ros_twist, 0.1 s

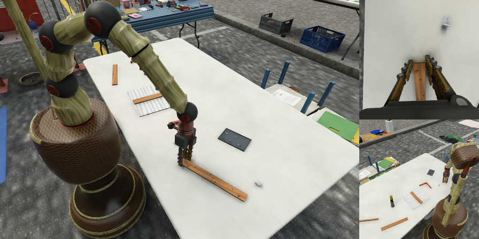R 390 -439 23, -6 -3 -100, 92 39 -7, 37. Base. Camera 72 -932 814, 38 63 -68, 85 -52 -1

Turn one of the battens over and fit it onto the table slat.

twist: {linear: {x: -0.004, y: 0.001, z: 0.015}, angular: {x: 0.02, y: -0.05, z: 0.00}}
gripper: {position: 0.032}
cmd_vel: {linear: {x: 0.000, y: 0.000}, angular: {z: 0.00}}
